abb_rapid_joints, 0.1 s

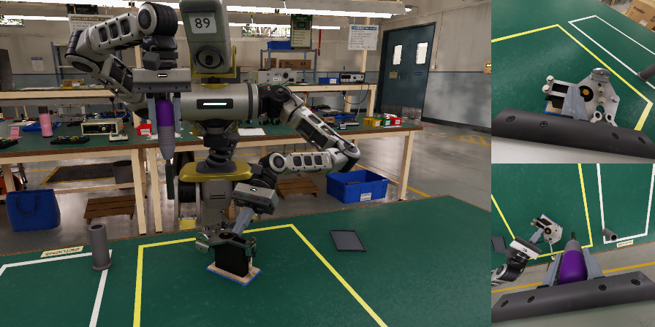R joints 123 22 -105 74 -60 98 40, 483 -112 1120, -1 0 -100, 17 -99 0, 36. L joints 45 41 -67 117 -152 49 36, 479 39 863, 62 -51 -60, -64 -77 -1, 0. Torso joints 378. Base. Camera 1174 -16 1234, -95 10 -28, 11 99 -1
T_ROB_R: MoveAbsJ [123.2,22.3,-104.6,74.4,-60.1,97.7,40.1], vmax, fine, tool0;
T_ROB_R: g_MoveTo 35.9;
T_ROB_L: MoveAbsJ [44.6,41.0,-66.7,116.6,-152.1,49.5,35.8], vmax, fine, tool0;
T_ROB_L: g_MoveTo 0.0;
Set_torso [377.8];
Set_base [0.0,0.0,0.0];

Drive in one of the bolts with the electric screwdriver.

T_ROB_R: MoveAbsJ [120.7,11.9,-103.6,64.2,-60.0,97.5,40.6], vmax, fine, tool0;
T_ROB_R: g_MoveTo 25.9;
T_ROB_L: MoveAbsJ [44.4,40.8,-67.2,115.8,-151.6,49.7,35.5], vmax, fine, tool0;
